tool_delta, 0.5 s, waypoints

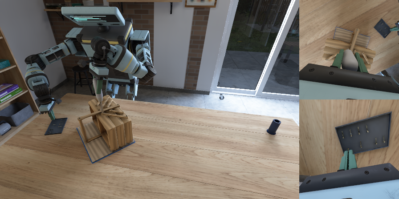R -638 674 827, 0 100 0, 15 0 -99, 2. L -257 385 686, -20 97 -16, -61 0 80, 33. Base. Camera 1468, 0 54 84, 100 0 0

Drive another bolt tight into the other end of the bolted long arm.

R500500500500500498502 L498500506500500500467 B500500500
